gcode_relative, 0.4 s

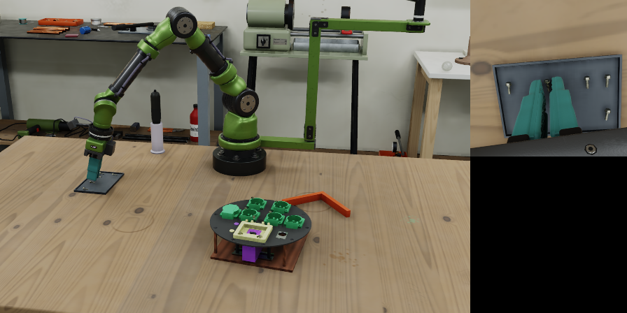R 210 -401 791, 1 -24 -97, -100 -6 0, 10. Camera 1726 242 1466, -92 -14 -36, -15 99 1

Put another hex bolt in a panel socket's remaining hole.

G91 G1 X0.7 Y-9.6 Z-0.9
